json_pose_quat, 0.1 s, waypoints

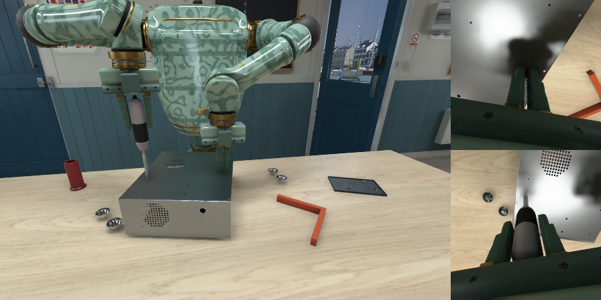R 475 -165 253, -9 -1 -100, -18 98 0, 36. L 460 33 118, 0 0 -100, -1 100 0, 6. Base. Camera 981 -32 364, -93 13 -35, 14 99 -1
{"right": {"position": [0.475, -0.165, 0.253], "rotation": [0.043, 0.092, -0.995, 0.002], "gripper": 0.036}, "left": {"position": [0.460, 0.033, 0.118], "rotation": [0.001, -0.005, 1.000, -0.002], "gripper": 0.006}, "base": [0.000, 0.000, 0.000]}

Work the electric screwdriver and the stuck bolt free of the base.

{"right": {"position": [0.475, -0.161, 0.254], "rotation": [0.042, 0.183, -0.982, 0.006]}, "left": {"position": [0.460, 0.035, 0.109], "rotation": [0.002, -0.006, 1.000, 0.002], "gripper": 0.003}}
